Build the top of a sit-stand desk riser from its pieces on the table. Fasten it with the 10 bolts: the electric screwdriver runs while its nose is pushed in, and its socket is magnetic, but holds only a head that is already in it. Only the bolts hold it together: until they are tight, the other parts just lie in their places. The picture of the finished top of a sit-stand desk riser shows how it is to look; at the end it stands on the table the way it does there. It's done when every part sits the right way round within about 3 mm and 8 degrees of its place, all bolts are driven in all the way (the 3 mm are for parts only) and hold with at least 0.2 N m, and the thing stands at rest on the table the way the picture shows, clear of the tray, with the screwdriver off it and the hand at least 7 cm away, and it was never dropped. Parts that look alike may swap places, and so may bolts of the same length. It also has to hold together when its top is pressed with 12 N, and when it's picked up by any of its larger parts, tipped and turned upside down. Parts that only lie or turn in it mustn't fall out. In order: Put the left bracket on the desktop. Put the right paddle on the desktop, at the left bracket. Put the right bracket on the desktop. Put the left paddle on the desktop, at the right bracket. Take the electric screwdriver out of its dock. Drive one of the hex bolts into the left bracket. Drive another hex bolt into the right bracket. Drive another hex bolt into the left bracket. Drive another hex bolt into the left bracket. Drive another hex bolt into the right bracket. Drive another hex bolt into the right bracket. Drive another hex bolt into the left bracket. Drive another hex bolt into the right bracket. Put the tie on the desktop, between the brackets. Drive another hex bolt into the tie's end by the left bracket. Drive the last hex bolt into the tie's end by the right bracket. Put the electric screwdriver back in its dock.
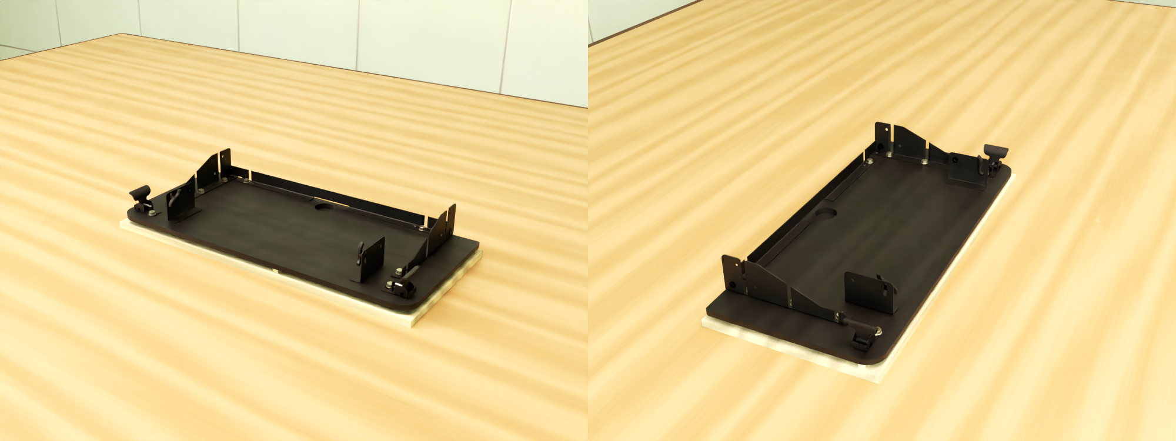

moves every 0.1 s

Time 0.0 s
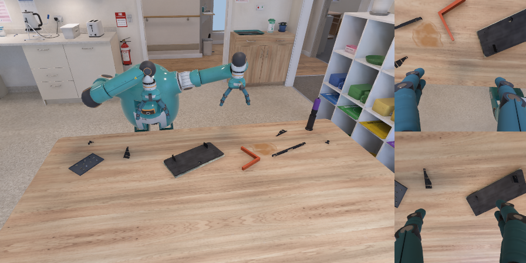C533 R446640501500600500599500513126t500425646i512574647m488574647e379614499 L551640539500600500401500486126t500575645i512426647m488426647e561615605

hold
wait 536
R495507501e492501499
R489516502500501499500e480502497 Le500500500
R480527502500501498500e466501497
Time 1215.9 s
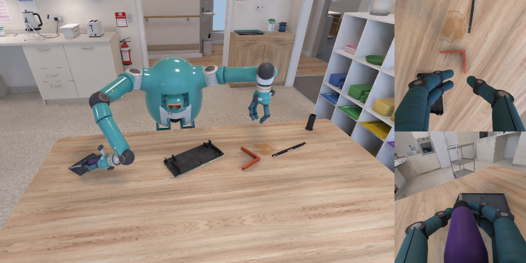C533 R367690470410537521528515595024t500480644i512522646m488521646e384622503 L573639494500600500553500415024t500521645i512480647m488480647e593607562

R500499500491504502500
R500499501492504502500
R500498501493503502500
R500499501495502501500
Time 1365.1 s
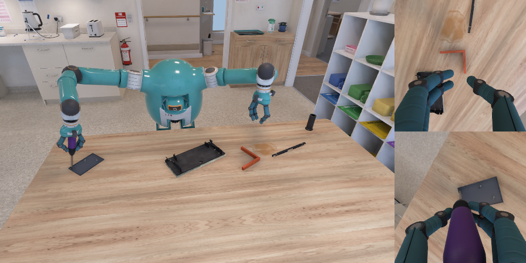C533 R352668473467594507565517574024t500480644i512522646m488520646e341601538 L573639494500600500553500415024t500521645i512480647m488480647e593609561

R530511495517473518500
R528513495519474518500e535501460
R527515494520476517500
R526516495522477516500
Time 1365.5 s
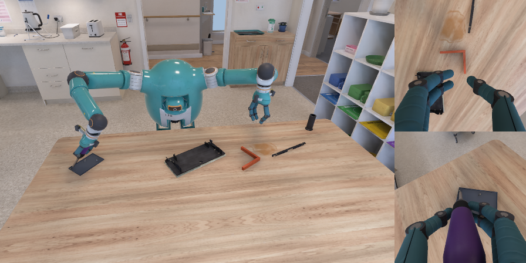C533 R364673470440578514528504596024t500480644i512522645m488520646e356602521 L573639494500600500553500415024t500521645i512480647m488480647e593610560

R524518496524478516500i500476490
R522520496526480516500m500480492
R521522496527482515500e549523470
R519522497527484514500
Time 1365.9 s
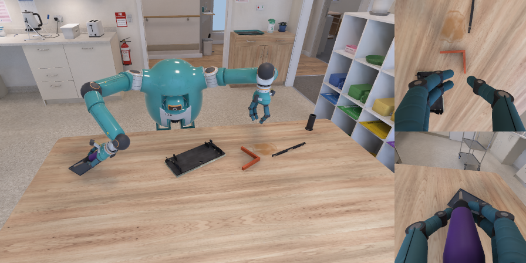C533 R372682469419555520503469595024t500480644i512522645m488520646e375610507 L573639494500600500553500415024t500521645i512480647m488480647e593609561

R516520498523488512500
R512519500518492509500e534521487
R507512500511495505500
R503507500506497503500e515505496
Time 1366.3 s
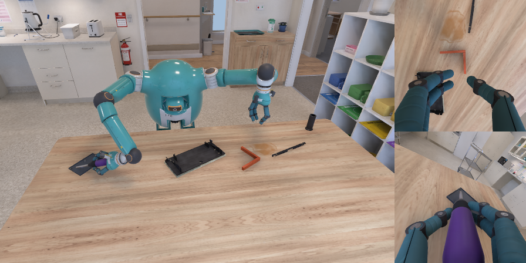C533 R377689469411539522497447585024t500480644i512522645m488520646e390620501 L573639494500600500553500415024t500521645i512480647m488480647e593610560

R501501499
hold
R500501501
hold
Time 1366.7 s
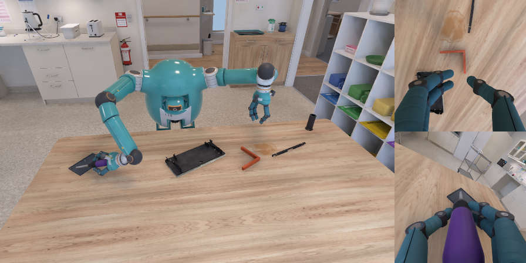C533 R377689469410538521497447585024t500480644i512522645m488520646e392620501 L573639494500600500553500415024t500521645i512480647m488480647e593609561

hold
hold
hold
hold
hold
hold
hold
hold
hold
hold
hold
hold
hold
hold
hold
hold
hold
hold
hold
Rt500527487
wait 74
R499499500502499500500
R495500500505498498500
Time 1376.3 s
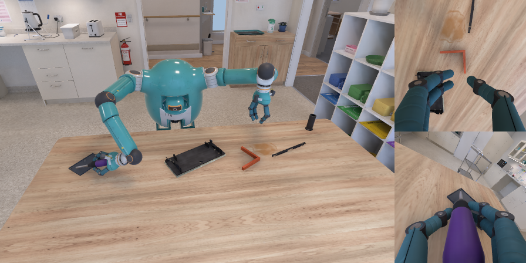C533 R376689469410538521496445583024t500480644i512522645m488520646e392620501 L573639494500600500553500415024t500521645i512480647m488480647e593609561

R491500500509497497500
R487501500512496496500
R487501500511496496500
R491501500
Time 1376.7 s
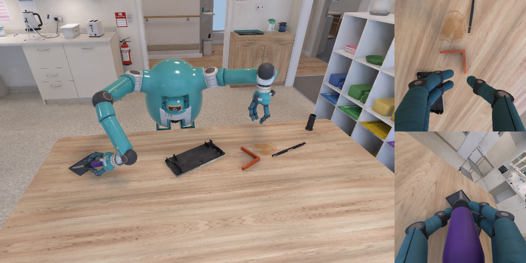C533 R371690469411540523489434574024t500480644i512522645m488520646e389620502 L573639494500600500553500415024t500521645i512480647m488480647e593609561

R496501500502499499500
hold
R499500501
hold
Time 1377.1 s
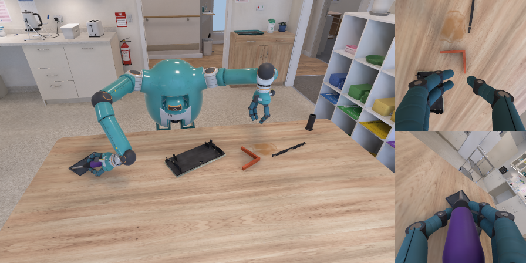C533 R370690469411540523488433573024t500480644i512522645m488520646e388620502 L573639494500600500553500415024t500521645i512480647m488480647e593609561

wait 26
R500500500
R499500501
R498500501
R498500501
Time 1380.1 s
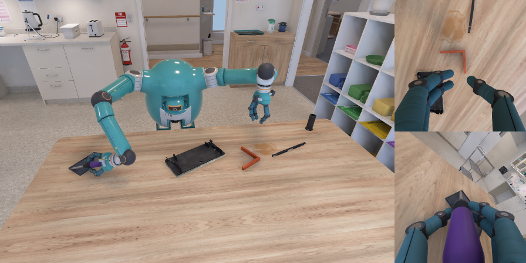C533 R370691469411540522488433573024t500480644i512522645m488520646e387620502 L573639494500600500553500415024t500521645i512480647m488480647e593609561

R498500501
R498499501
R498499501
R498499501
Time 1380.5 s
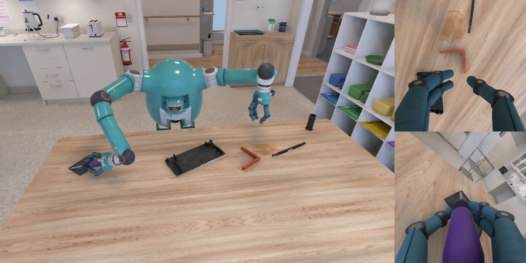C533 R369691469411540522488433573024t500480644i512522645m488520646e386620502 L573639494500600500553500415024t500521645i512480647m488480647e593609561

R498499502
hold
R499499501
hold
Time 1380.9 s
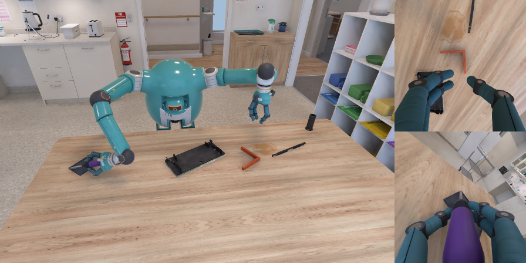C533 R368691470411540523488433573024t500480644i512522645m488520646e386619502 L573639494500600500553500415024t500521645i512480647m488480647e593609561

hold
hold
hold
hold
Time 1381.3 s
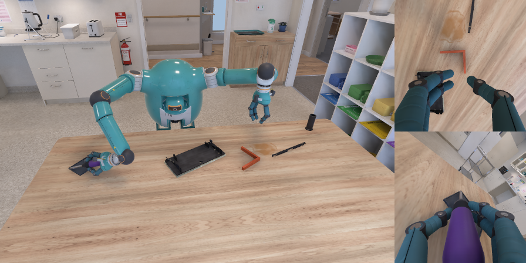C533 R368691470411540523488433573024t500480644i512522645m488520646e386619502 L573639494500600500553500415024t500521645i512480647m488480647e593609561

hold
hold
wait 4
R499500501
hold
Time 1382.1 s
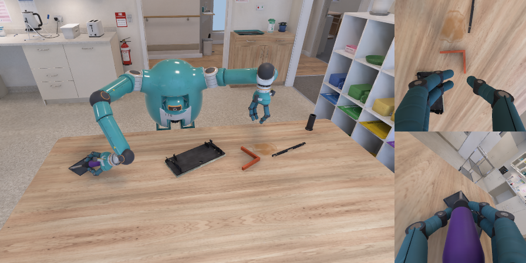C533 R368691470411540522488433573024t500480644i512522645m488520646e385619502 L573639494500600500553500415024t500521645i512480647m488480647e593609561

hold
R500499500
hold
hold
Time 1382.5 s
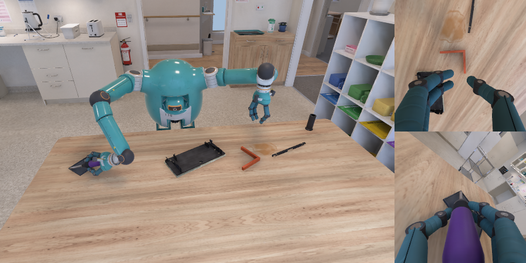C533 R368691470411540523488433573024t500480644i512522645m488520646e385619502 L573639494500600500553500415024t500521645i512480647m488480647e593609561

hold
hold
hold
hold
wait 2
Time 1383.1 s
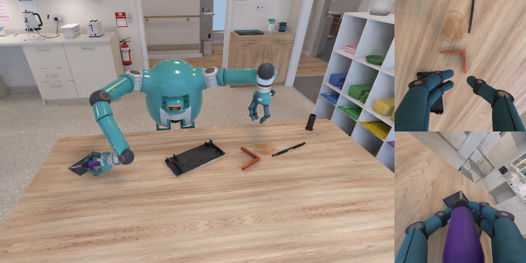C533 R368691470411540523488433573024t500480644i512522645m488520646e385619502 L573639494500600500553500415024t500521645i512480647m488480647e593609561

R499499500
hold
hold
hold
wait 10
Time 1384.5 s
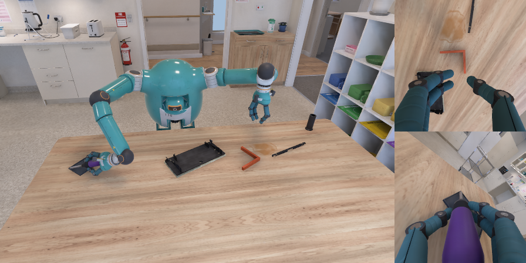C533 R367691470411540523488433573024t500480644i512522645m488520646e385619502 L573639494500600500553500415024t500521645i512480647m488480647e593609561

hold
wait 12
R500499500498500501500
R499498501495501501500
R499498501489504502500
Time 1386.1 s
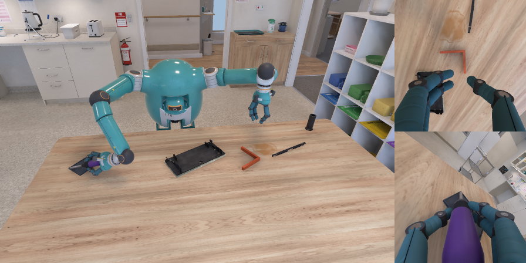C533 R367691470411540522489435576024t500480644i512522645m488520646e385619503 L573639494500600500553500415024t500521645i512480647m488480647e593609561

R499498500482507504500
R499499500479508505500e500497500
R499499500478509505500
R500499501477509505500
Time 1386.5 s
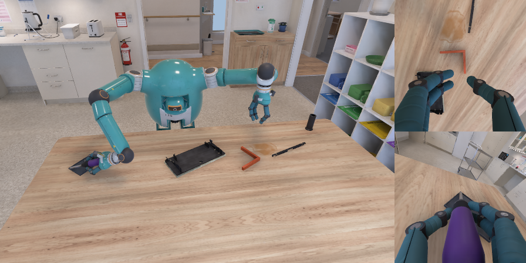C533 R367690470411541520502460591024t500480644i512522645m488520645e384618503 L573639494500600500553500415024t500521645i512480647m488480647e593609560

R499499501477509505500
R499500501478509505500
R499500501478510504500
R499500501477510504500
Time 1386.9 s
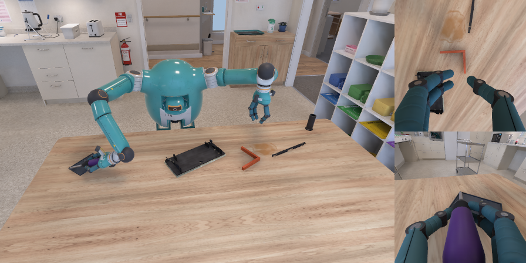C533 R367690470411541519518493598024t500480644i512522645m488520646e383618503 L573639494500600500553500415024t500521645i512480647m488480647e593609560

R499500501477510505500
R499500501478509505500e501499500
R499500501478509505500
R499501501478509505500
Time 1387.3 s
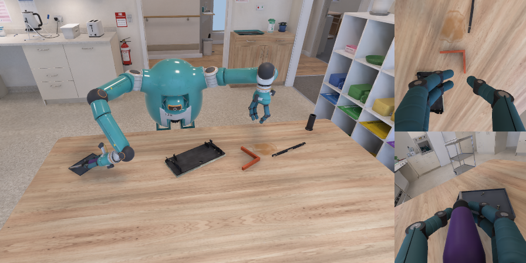C533 R367690471411541517530528591024t500480644i512522645m488520646e382617504 L573639494500600500553500415024t500521645i512480647m488480647e593608561

R500502501480509504500
R499500501487506503500
hold
R499499502
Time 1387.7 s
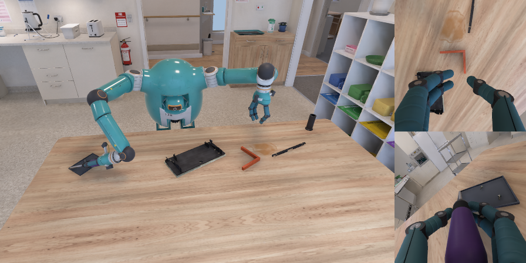C533 R367691471410541517536546581024t500480644i512522645m488520646e382618504 L573639494500600500553500415024t500521645i512480647m488480647e593609561

R499499502500500500500
hold
R499500500
hold
hold
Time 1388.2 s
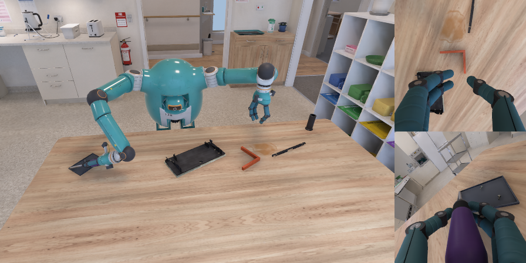C533 R367691471410541516536547581024t500480644i512522645m488520646e382618504 L573639494500600500553500415024t500521645i512480647m488480647e593609561

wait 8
R501499500
R502498500
R505497499
R508496498
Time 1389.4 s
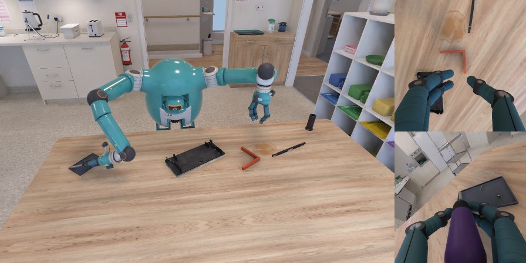C533 R368690471410541517536547581024t500480644i512522645m488520646e382618503 L573639494500600500553500415024t500521645i512480647m488480647e593609561

R513496496
R516496495
R515496495
R511497497
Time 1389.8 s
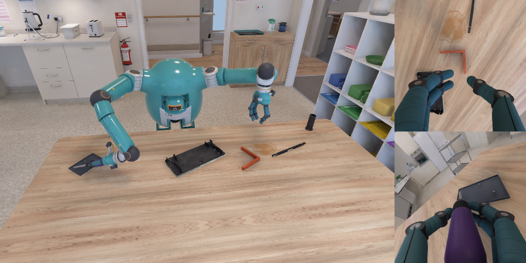C533 R374689469410541517536546581024t500480644i512522645m488520646e387619502 L573639494500600500553500415024t500521645i512480647m488480647e593609561

R508498498
R505498498
hold
hold
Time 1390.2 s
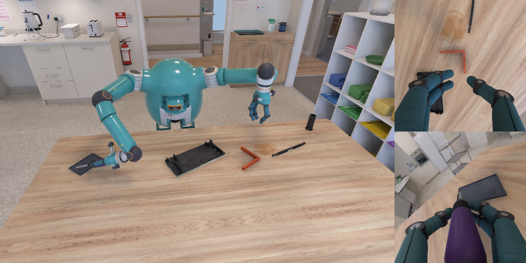C533 R376688468410541517536547581024t500480644i512522645m488520646e388619502 L573639494500600500553500415024t500521645i512480647m488480647e593609561

hold
hold
hold
hold
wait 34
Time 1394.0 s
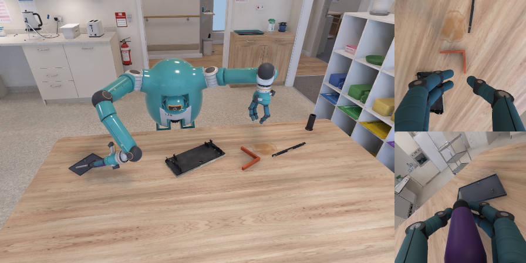C533 R376688468410541517536547581024t500480644i512522645m488520646e388619502 L573639494500600500553500415024t500521645i512480647m488480647e593609561

hold
hold
hold
hold
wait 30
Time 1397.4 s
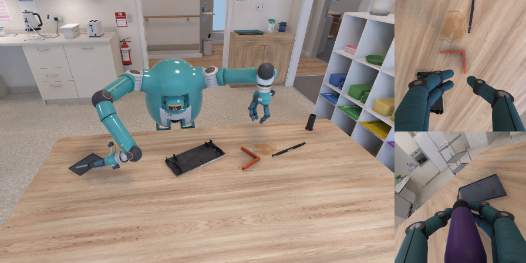C533 R376688468410541517536547581024t500480644i512522645m488520646e388619502 L573639494500600500553500415024t500521645i512480647m488480647e593609561

hold
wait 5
R500497500
R500486501e499488501
R504475503500499499500
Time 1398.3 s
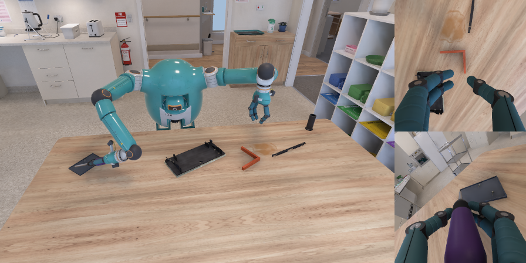C533 R376685469410541516536546581024t500480644i512522645m488520646e388617502 L573639494500600500553500415024t500521645i512480647m488480647e593609561

R516468510500496497500e499468505
R528468517499492496500e503463506 Le500500500
R539475522499489494500e512463506
R543485526500489494500e516471505 Le500503499
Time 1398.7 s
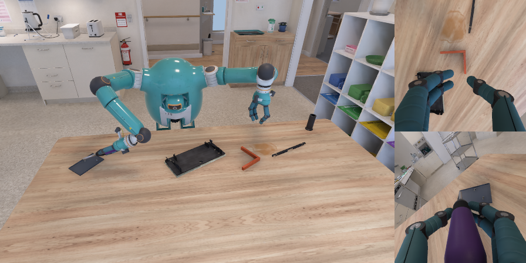C533 R389673476412547504528545585024t500480644i512522645m488520646e389603504 L573639494500600500553500415024t500521645i512480647m488480647e593608561

R545485525500488493500
R543491528502486492500e513481505
R543483526500484490500e517468510
R542487529501483490500
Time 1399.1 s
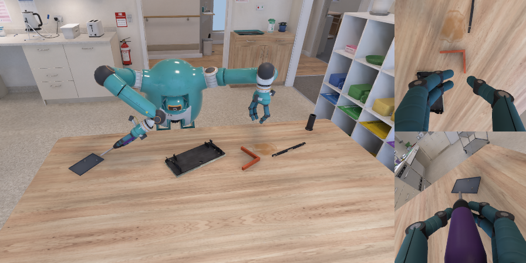C533 R408669487420558485514542590024t500480644i512522645m488520646e396591507 L573639494500600500553500415024t500521645i512480647m488480647e593609561

R540487529502483490500e511478509
R538487528504482490500
R536488528505480489500
R535488527505479489500
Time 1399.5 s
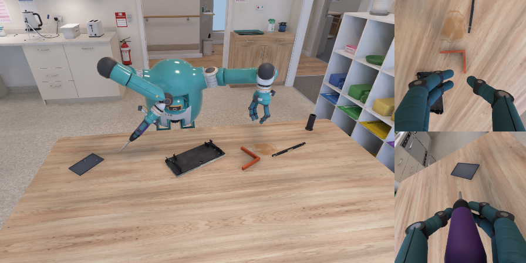C533 R425664499436570468493536593024t500480644i512522645m488520646e400583511 L573639494500600500553500415024t500521645i512480647m488480647e593609561

R534487524506479489500
R533488522507479490500
R532489519508479490500
R531489517509478491500
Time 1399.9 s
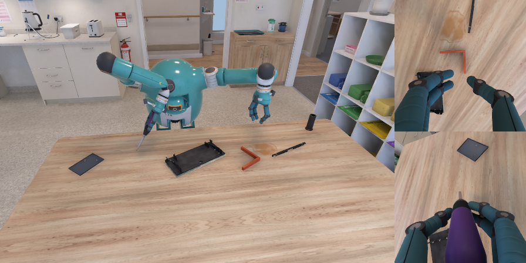C533 R439659508460582459468530590024t500480644i512522645m488520646e399578514 L573639494500600500553500415024t500521645i512480647m488480647e593609561

R531489514510478492500
R532489512510478492500
R533490509510478493500
R534490507511478494500
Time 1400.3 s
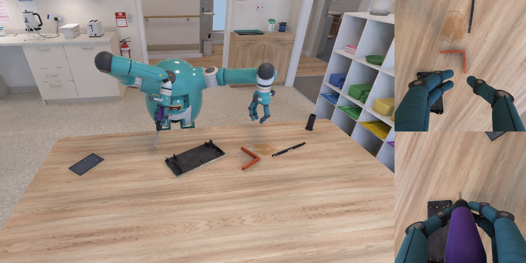C533 R454655514482591462442521579024t500480644i512522645m488520646e397578514 L573639494500600500553500415024t500521645i512480647m488480647e593609561

R536492505512479495500
R538493503511479496500
R540493503511479497500e514507495
R541494502511480498500
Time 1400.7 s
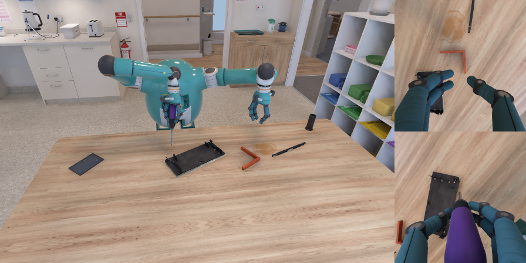C533 R471653515497597475421513560024t500480644i512522645m488520646e400581512 L573639494500600500553500415024t500521645i512480647m488480647e593609561

R543494501511481498500
R545495501510481499500e531511493
R546497501510482500500
R549497501509483501500
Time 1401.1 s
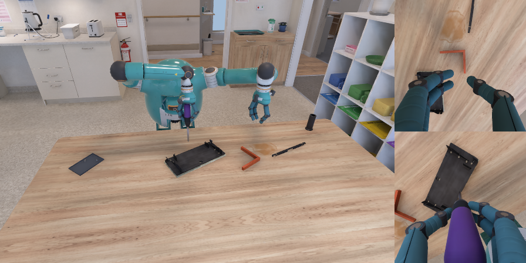C533 R491651516502600491408505538024t500480644i512522645m488520646e414586509 L573639494500600500553500415024t500521645i512480647m488480647e593609561

R550499502508485501500e546513502
R551501503507486501500
R550507504506487501500
R545514504506489501500e546519511
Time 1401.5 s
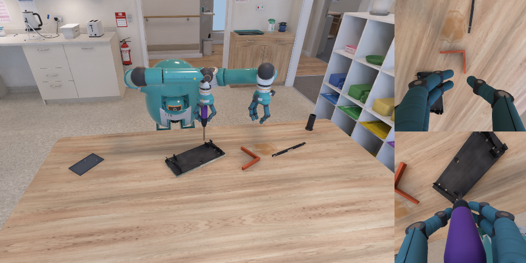C533 R512653518500600502402499518024t500480644i512522645m488520646e435593511 L573639494500600500553500415024t500521645i512480647m488480647e593609561

R529521503504492501500
R512524501501496500500
R503520499
R500514499
